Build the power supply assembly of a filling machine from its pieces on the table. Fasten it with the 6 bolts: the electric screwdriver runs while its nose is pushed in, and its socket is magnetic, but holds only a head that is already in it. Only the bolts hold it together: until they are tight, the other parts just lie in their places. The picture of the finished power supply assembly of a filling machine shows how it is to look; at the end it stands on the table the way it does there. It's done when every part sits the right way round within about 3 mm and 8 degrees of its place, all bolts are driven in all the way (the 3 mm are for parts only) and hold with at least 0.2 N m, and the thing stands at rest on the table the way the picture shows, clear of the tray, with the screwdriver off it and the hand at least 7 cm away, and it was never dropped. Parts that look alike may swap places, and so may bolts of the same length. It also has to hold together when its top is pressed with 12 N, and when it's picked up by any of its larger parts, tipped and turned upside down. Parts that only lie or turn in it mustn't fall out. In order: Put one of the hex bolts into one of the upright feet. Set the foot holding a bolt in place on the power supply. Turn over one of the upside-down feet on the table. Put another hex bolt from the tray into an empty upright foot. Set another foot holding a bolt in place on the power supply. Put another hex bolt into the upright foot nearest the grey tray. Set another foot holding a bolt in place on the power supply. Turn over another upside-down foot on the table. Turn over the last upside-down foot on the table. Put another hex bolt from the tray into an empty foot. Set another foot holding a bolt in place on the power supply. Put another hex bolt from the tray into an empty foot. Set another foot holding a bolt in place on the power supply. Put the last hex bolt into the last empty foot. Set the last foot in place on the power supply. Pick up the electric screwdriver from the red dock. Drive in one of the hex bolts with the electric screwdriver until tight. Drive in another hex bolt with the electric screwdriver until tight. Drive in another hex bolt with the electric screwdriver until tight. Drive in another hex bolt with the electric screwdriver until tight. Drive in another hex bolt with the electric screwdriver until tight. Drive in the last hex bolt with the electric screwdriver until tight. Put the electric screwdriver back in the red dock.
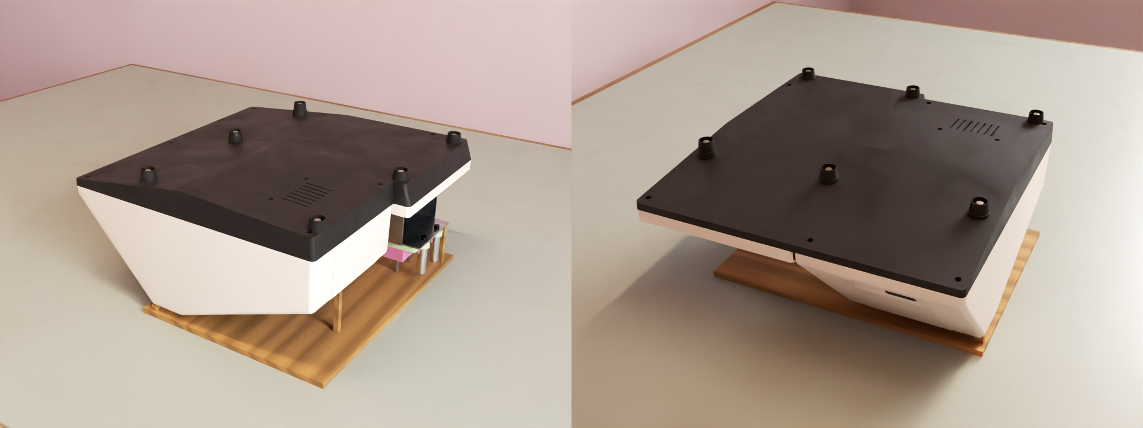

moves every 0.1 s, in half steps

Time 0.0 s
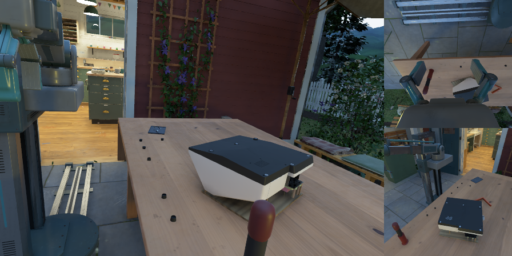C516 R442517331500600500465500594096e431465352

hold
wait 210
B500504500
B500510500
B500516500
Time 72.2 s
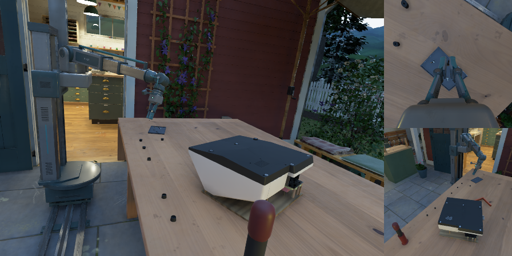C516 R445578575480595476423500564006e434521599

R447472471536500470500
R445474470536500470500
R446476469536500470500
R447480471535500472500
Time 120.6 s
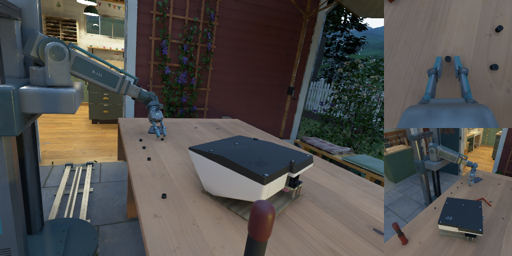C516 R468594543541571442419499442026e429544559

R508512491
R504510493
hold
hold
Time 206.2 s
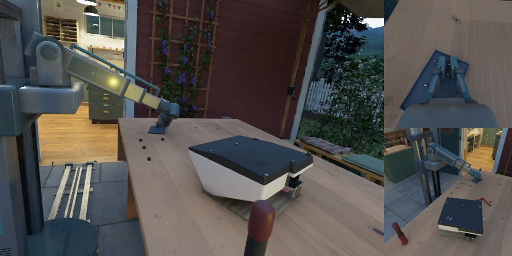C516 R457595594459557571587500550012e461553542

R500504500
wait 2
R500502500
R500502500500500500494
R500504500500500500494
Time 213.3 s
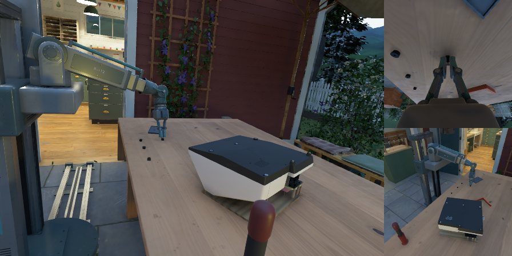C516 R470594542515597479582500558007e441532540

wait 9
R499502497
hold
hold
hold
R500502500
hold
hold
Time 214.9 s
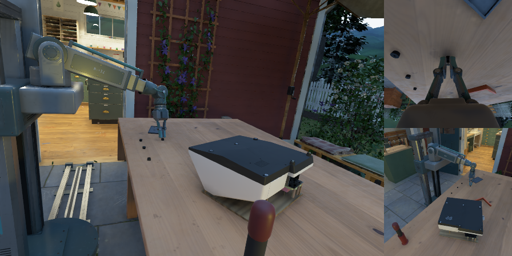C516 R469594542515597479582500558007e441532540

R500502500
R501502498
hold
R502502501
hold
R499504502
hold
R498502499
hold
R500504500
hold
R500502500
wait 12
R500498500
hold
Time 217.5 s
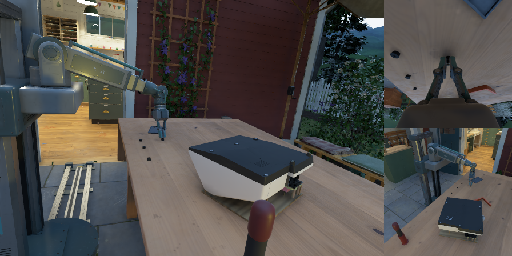C516 R469594542515597479582500558007e441532540

R499496502
hold
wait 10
R500502500
hold
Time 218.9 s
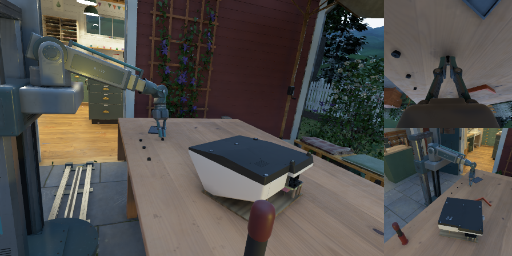C516 R469594542515597479582500558007e441532540

hold
hold
R500502500
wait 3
R500502500
R501502498
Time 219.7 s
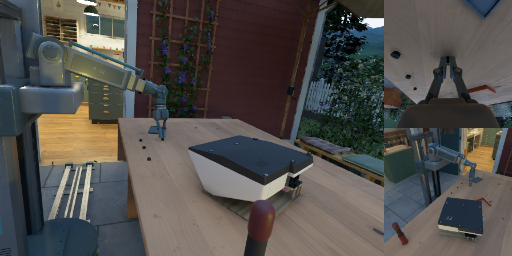C516 R469594542515597479582500558007e441532540

R502502501
hold
R499500502
R496502502
R497502501
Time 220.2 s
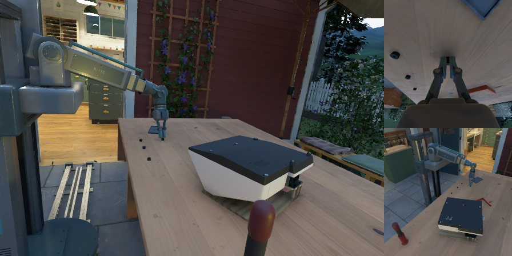C516 R469595542515597479582500558007e441532540

R498502499
hold
R501500498
hold
R502502501
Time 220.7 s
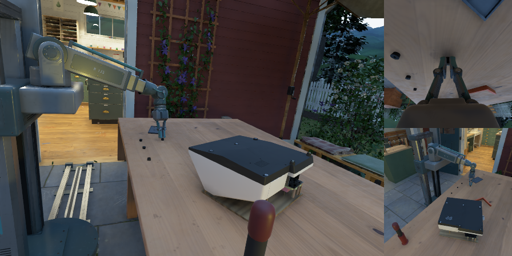C516 R469595542515597479582500558007e441532540

hold
R500502500
hold
hold
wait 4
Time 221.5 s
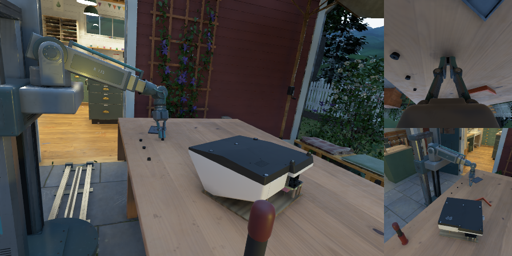C516 R469595542515597479582500558007e441533540

R500500500500500500520
hold
R500500500502500501500
R500500500505500503500
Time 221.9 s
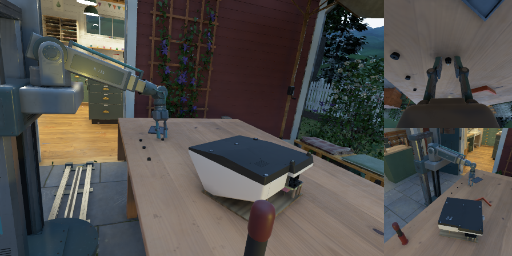C516 R469595542515597480582500558028e441533540

R503500499510498506500
R503500499515498511500
R501500498521500515500
R502500497527500521500
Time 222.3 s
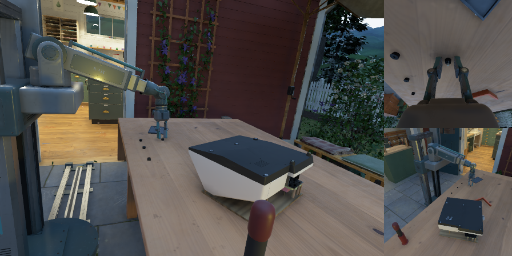C516 R469595542510599486581500558027e443532537

R502502497533500524500
R503502495536500526500
R504502498536500526500
R505500496534500525500
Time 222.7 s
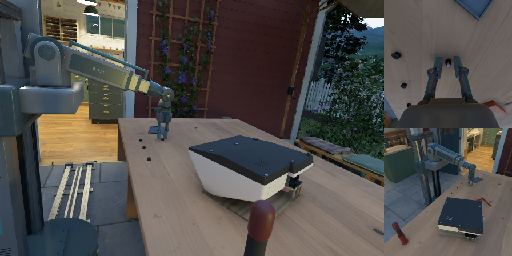C516 R470596541497600505581500558027e450531528

R504502498532500521500
R504502498530500520500
R502502497527500518500
R504502498521500515500
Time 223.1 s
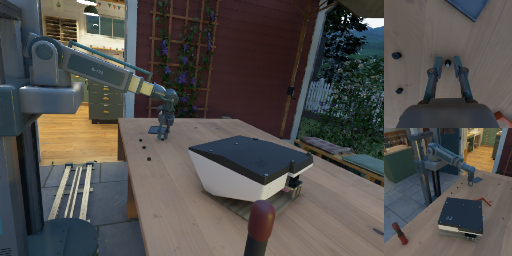C516 R470596541486597521582499558027e456533520

R502502497518500513500
R501502498515500511500
R501502498511500509500
hold
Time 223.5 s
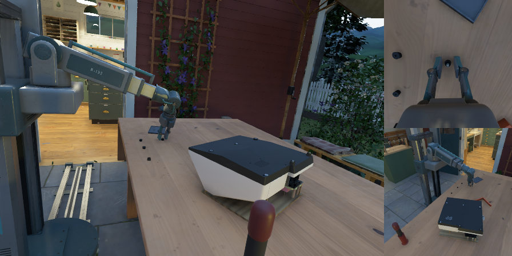C516 R471596540479593530582499558027e460535516

R500502500
R500502500502500501500
hold
R500500500
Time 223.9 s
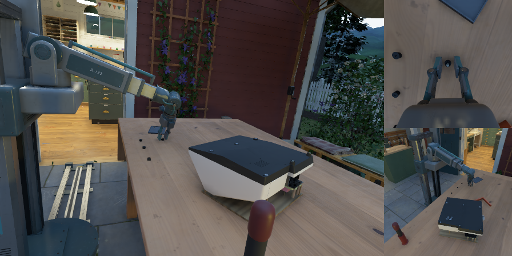C516 R471596540478593531582500558027e460536516

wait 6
R500500500500500500485
hold
hold
hold
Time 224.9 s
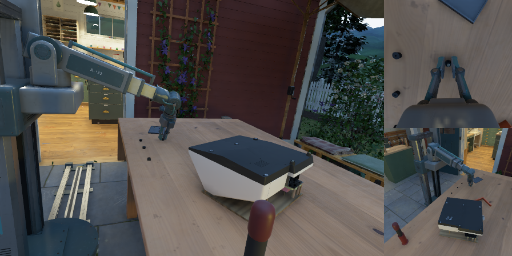C516 R471596540478593531582499558015e460536516

R500500500500500500495
R500492500
R500482500
R500476500
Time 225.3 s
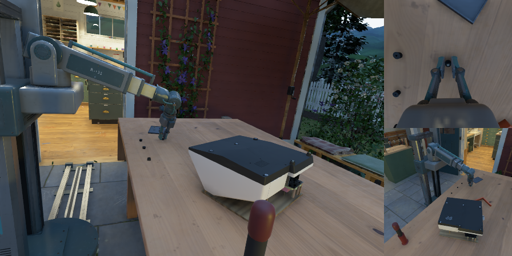C516 R471595540479593531582499558015e460535516

R500478500
R500484500
hold
hold
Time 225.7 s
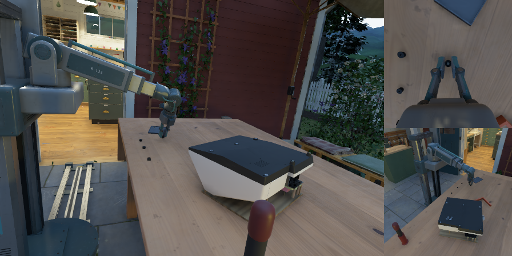C516 R471592540479593531582499558015e460532516

hold
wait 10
R503492499500498500500
R504480498500494500500
R507462495500488500500
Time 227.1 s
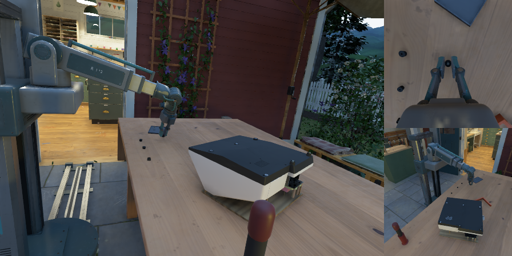C516 R471591540478593531581499559015e460532515

R511446493500484500500
R518428489499478502500
R523412488499474502500
R529398487499470502500
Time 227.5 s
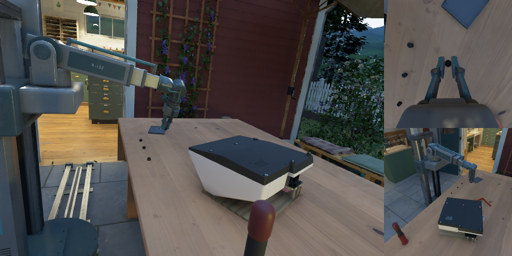C516 R474579539474593528573500568015e464523516

R530390485502468501500
R531386483502466501500
R530386485500466500500
R528392488500466500500
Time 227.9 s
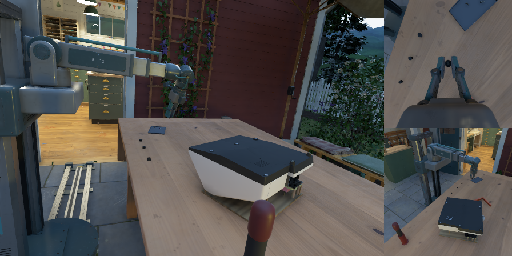C516 R479561536470593523560499580015e471509516

R526402492499470502500
R521414492499474502500
R518424489499478502500
R514438492500480500500
